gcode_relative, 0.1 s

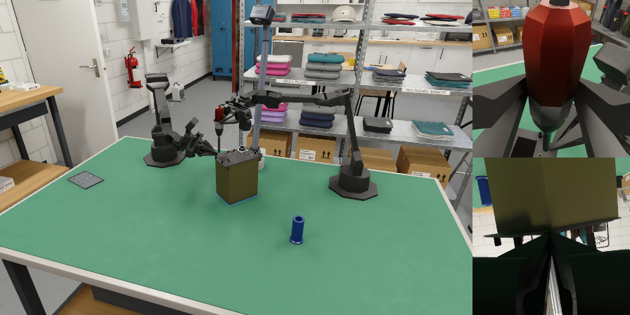R 292 -93 957, -10 95 -30, -99 -9 7, 0. L 290 -73 1093, 83 -48 -29, -50 -87 2, 33. Camera 1341 318 1507, -85 -26 -45, -29 96 0

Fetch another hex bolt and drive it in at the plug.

T2 G91 G1 X0.2 Y-0.9 Z0.2 A0.2 B0.2 C0.2 S22.7
